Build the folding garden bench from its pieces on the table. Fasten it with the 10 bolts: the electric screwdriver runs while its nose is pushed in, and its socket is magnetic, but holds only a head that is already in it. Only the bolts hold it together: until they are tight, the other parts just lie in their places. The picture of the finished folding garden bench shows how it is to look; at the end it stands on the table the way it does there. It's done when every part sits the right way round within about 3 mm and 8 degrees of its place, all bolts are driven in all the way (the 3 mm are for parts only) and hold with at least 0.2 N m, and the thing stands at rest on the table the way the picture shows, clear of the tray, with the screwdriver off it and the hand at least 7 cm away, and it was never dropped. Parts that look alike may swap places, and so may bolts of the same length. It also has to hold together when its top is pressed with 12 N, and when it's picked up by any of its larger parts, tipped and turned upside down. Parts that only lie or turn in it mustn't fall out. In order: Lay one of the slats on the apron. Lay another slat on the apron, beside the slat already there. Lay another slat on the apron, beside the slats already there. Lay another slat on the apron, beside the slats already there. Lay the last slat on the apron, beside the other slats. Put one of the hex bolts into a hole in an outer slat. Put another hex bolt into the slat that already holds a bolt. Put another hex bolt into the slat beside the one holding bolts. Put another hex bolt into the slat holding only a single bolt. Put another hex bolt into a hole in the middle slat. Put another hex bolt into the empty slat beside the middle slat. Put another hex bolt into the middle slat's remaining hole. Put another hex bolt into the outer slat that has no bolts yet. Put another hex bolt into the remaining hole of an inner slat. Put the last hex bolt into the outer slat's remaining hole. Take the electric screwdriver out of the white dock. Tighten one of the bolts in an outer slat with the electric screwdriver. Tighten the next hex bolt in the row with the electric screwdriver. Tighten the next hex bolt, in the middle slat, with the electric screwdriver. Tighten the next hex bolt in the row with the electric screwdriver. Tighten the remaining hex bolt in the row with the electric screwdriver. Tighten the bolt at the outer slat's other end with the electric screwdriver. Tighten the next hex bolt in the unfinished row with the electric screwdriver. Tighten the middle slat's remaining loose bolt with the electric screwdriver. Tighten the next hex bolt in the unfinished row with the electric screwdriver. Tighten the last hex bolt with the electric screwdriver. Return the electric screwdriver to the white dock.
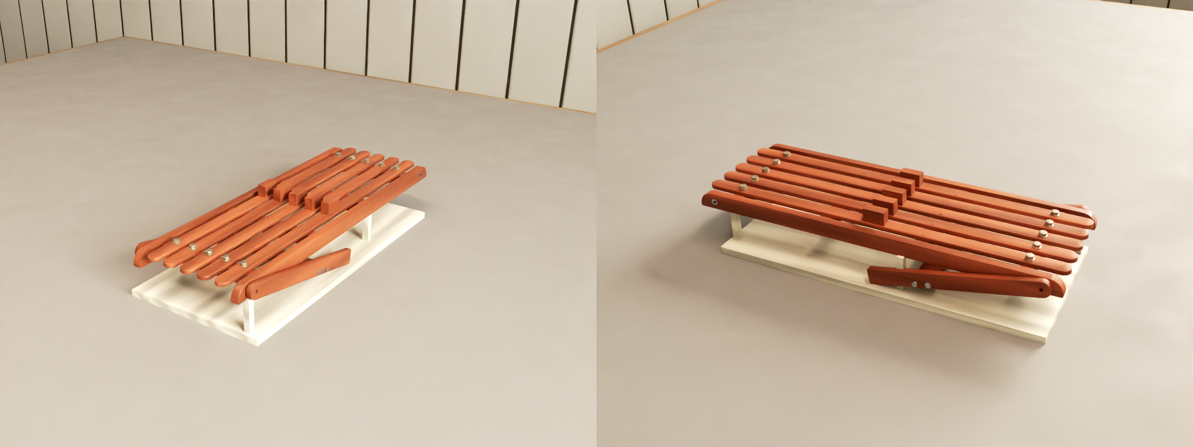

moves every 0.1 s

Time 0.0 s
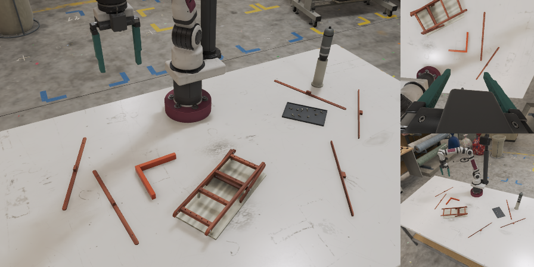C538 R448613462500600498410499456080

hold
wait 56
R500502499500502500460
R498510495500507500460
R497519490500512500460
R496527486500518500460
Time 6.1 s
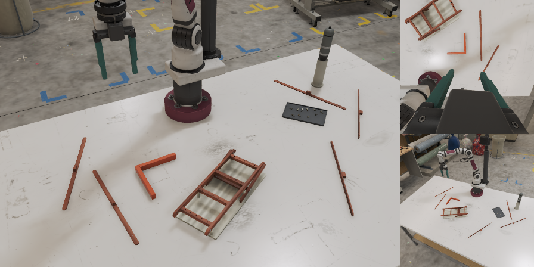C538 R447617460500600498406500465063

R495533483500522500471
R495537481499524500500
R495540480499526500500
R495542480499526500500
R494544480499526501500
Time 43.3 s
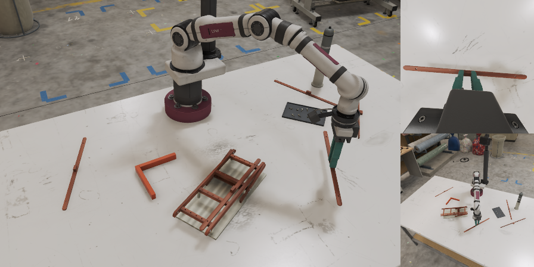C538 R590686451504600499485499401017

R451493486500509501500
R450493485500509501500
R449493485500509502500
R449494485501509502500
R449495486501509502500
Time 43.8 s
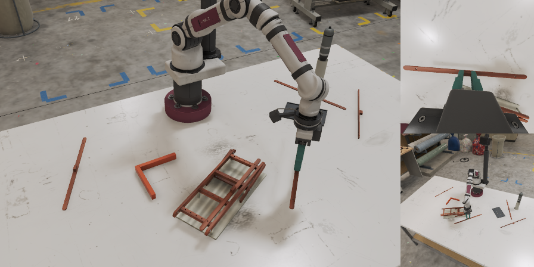C538 R562682444503600498468499405017

R450495486500509501500
R450496485500510501500
R450497484500510501500
R451498484500509502500
R453499486500508502500
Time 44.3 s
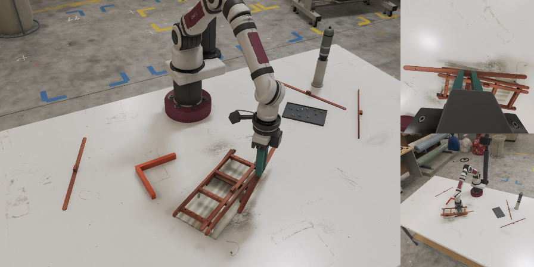C538 R535680437503600498452500412017

R456499486500508501500
R463500488500507501500
R469502491500506501500
R479506494
R490509497499502501500
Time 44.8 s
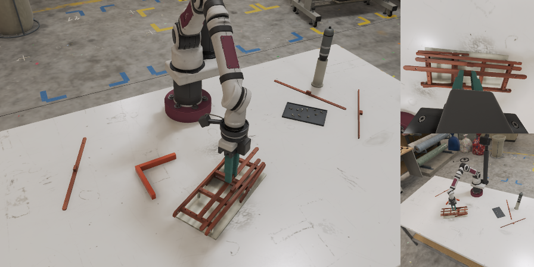C538 R517681432502600498443500418017

R496507499
R499503499
hold
hold
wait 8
R500501500
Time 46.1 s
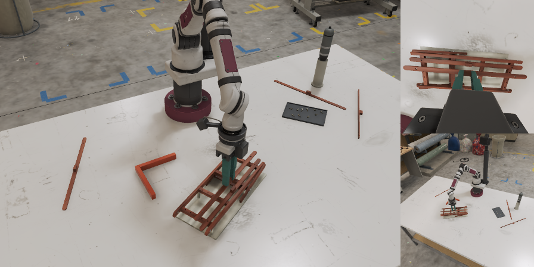C538 R516683432502600497442499419017

R500503500
R499505500
R499507501501500500500
R500508501
R500508500
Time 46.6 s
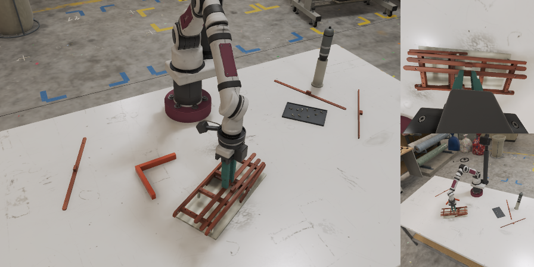C538 R515686432502600498442499419017

R500507500
R500505500
R500504500
R500503499
R500504500
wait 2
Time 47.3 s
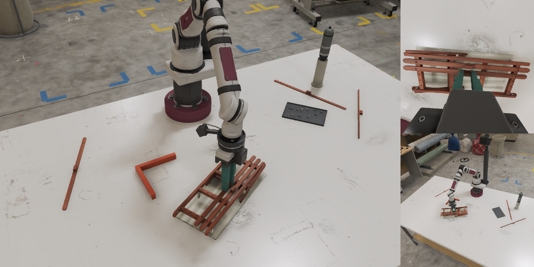C538 R515689432502600498442499419017

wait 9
R499503500
R499502500
R499501499
hold
R500501499
hold
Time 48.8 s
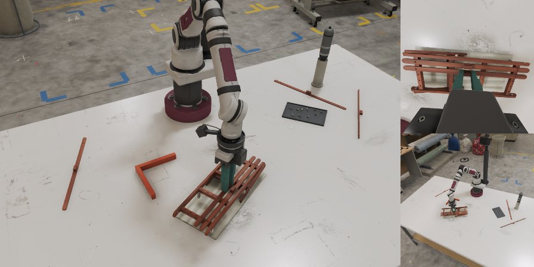C538 R515689432502600498442499419017

R500502500
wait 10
R500502500500500500514
R500501500500500500511
hold
hold
hold
R500499500
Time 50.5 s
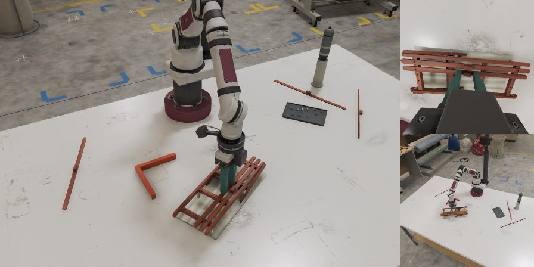C538 R515689431502600498442499419028

hold
hold
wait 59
R500500500500500500506
R499494500500501500500
R497484500500502500500
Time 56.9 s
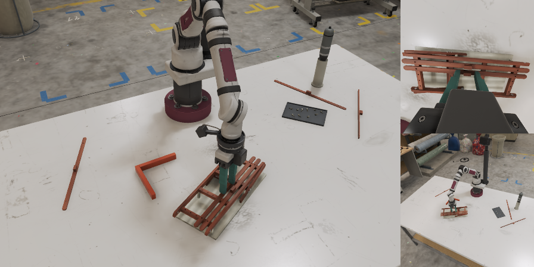C538 R515689432502600498442499419034

R487482503500508500500
R473488507500517501500
R464494509500523501500
R459497511500526500500
R458499512500527500500
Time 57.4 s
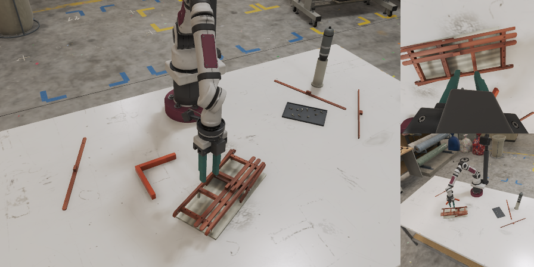C538 R500682436501600497419499441034

R458499511501526501500
R458498511501526501500
R458498511501527501500
R458498511501527501500
R458499511500526501500
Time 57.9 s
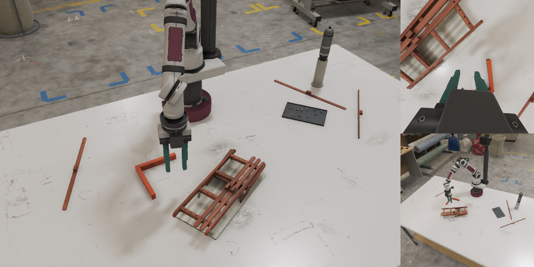C538 R480681443500600497402500482034

R458500510500526501500
R458501510500527501500
R458502510501527501500
R458503510501527501500
R458503510500526501500
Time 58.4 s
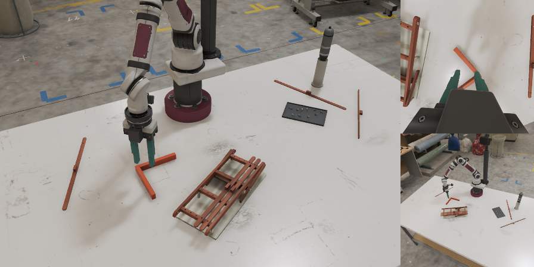C538 R455682451499600497407500536034

R457503510500526501500
R457503510500526501500
R457504510500527501500
R458503510500527501500
R458503510501527501500
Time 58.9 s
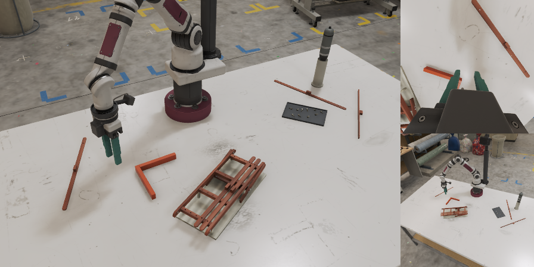C538 R433683458498600497435501576034

R458504510501526501500
R458504510500526501500
R460504510500525501500
R462505509500524501500
R467506507500521501500
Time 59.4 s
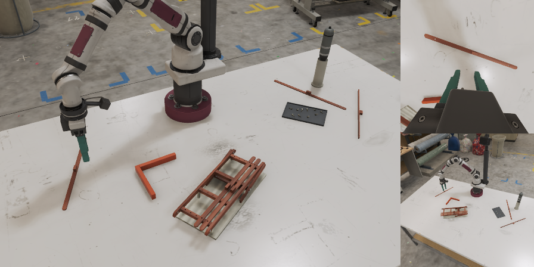C538 R413685464498600499477501597034

R472506505500517501500
R480507503500512501500
R489510502500507501500
R496508501
R498504500
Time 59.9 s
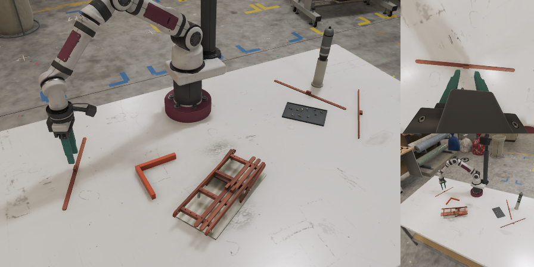C538 R405689466497600499496501600034

hold
hold
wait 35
R500501500500500500494
R500505499
R500510499
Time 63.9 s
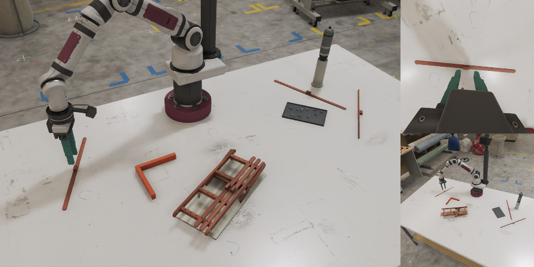C538 R404691466497600499496501600028

R500514498
R500516497500501500500
R500515498
R500513500
R500509500500500501500
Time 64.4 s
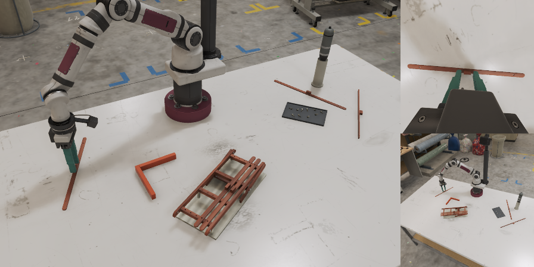C538 R404698465497600500497500600028

R500506500
R500503500
hold
hold
R500500500500500500485
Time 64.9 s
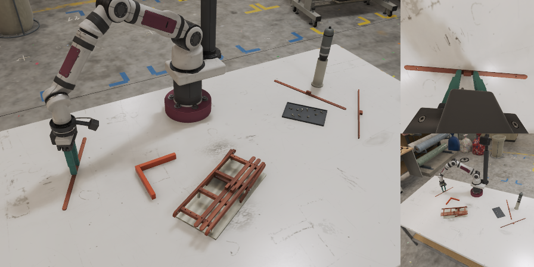C538 R404700465496600500497500600028

hold
hold
hold
R500499500
R500494500500500500494
R500488501
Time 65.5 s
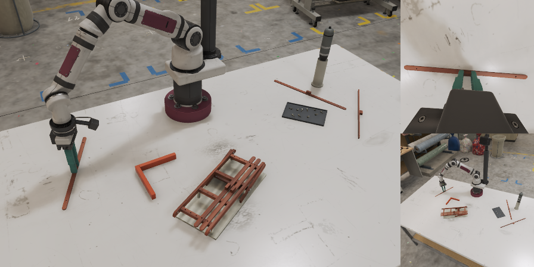C538 R404699465496600500497500600017

R500484501
R500482500
R500484500
R499487500
R499493500
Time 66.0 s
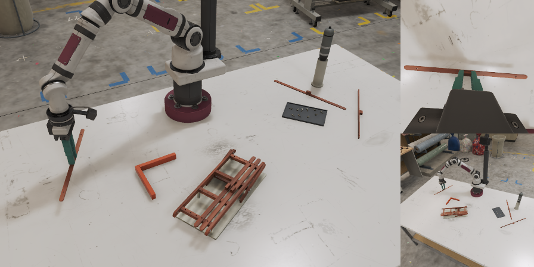C538 R404690465496600500497500600017

hold
hold
hold
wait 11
R502499500
R508494498500501500500
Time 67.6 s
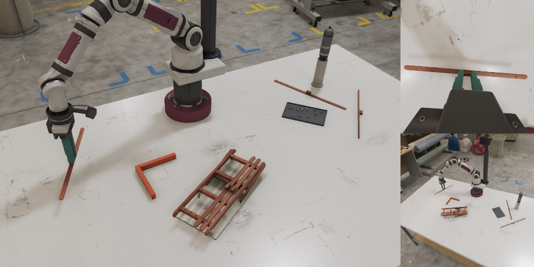C538 R405689465496600500497500600017

R517489496500503500500
R530489492500505500500
R542492489500507499500
R549494488500508499500
R552494488500509499500
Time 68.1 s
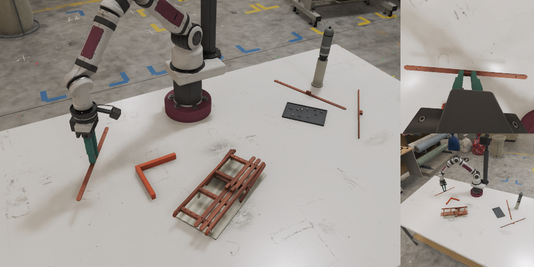C538 R425685459495600500509501600017

R552494488500509499500
R553495489500509498500
R552495489500508498500
R552495488500508498500
R552495487500509499500
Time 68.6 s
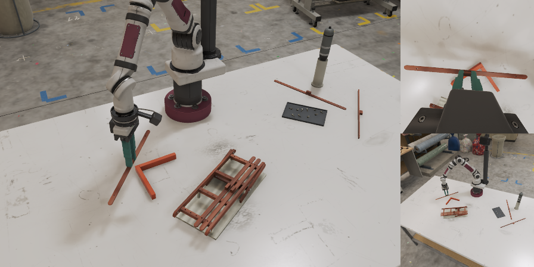C538 R453682452496600500525501597017

R551496488500509499500
R551497489500509498500
R552497490500509498500
R552498489500508499500
R552499488499508499500
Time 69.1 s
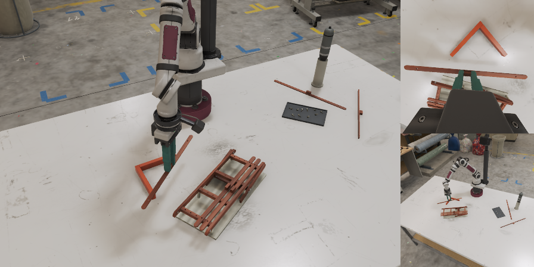C538 R481680445496600501541500591017

R552500489499509499500
R551500489500509498500
R549501490500508498500
R545502491499508499500
R539503492499507499500
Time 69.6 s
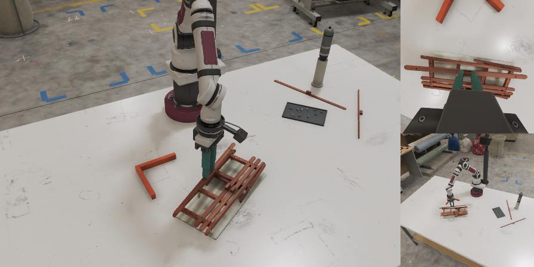C538 R507681439496600501554501584017

R531504493500505499500
R520507495500503499500
R510510497500502499500
R504507498
hold
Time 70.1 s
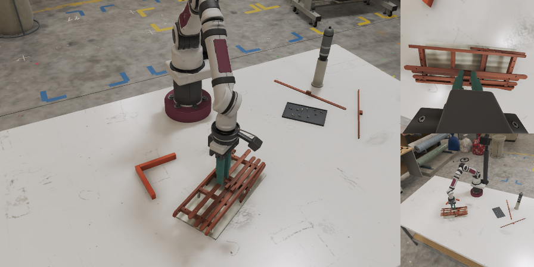C538 R515684437498600502558500581017

hold
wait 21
R500501500
R501503501
R500506500
R499507499
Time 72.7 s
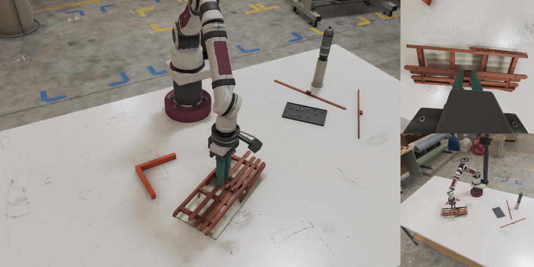C538 R515685437498600502558500581017

R500507499
R500507500499500500500
R500506500
R500504501
R500503500
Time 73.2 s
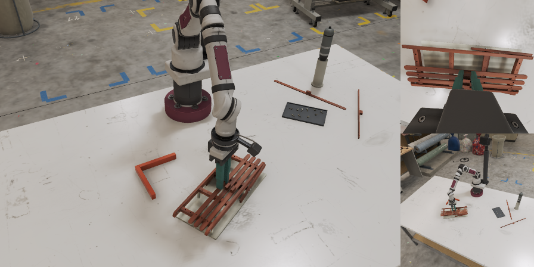C538 R515689437498600501558501581017

R500502500
R500502500
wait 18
R500502500500500500514
R500502500500500500511
R500500500
hold
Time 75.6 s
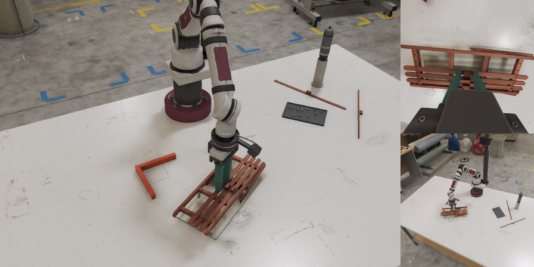C538 R515689437498600501558500581028

hold
hold
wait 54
R501498501500500500506
R502489503500499500500
R505481508500497499500
